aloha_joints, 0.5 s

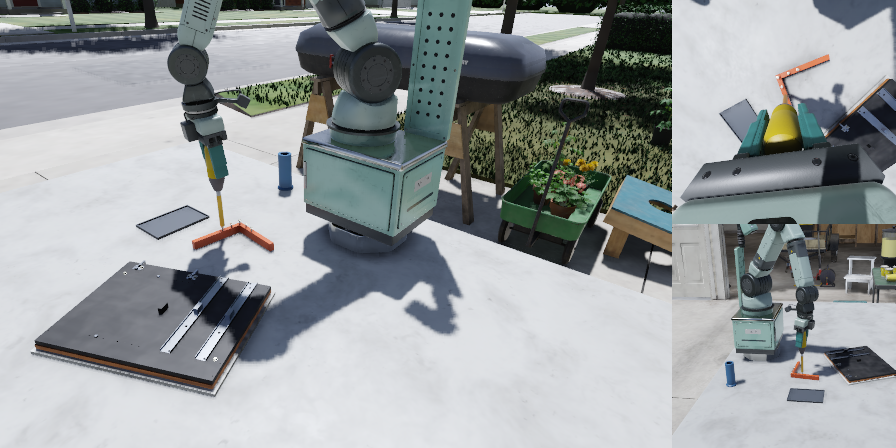R joints 34 28 -6 131 0 28 -23, 243 -247 176, -13 4 -99, 30 96 0, 39. Camera 778 489 527, -70 -53 -48, -61 79 3
[0.599, 0.485, -0.112, 2.295, 0.001, 0.485, -0.401, 0.42]

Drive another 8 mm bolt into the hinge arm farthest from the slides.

[0.599, 0.489, -0.112, 2.295, 0.002, 0.481, -0.401, 0.32]
